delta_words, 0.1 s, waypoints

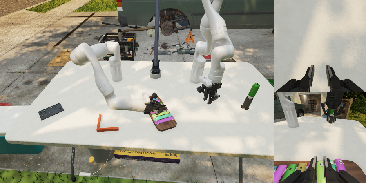R 137 722 738, 88 39 28, 31 -1 -95, 15. L 415 679 755, -1 100 0, -33 0 95, 30. Camera 790, -2 62 78, 100 3 0

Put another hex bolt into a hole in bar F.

R left 22 up 10 away 1 tipaway 1 tipright 1 L right 0
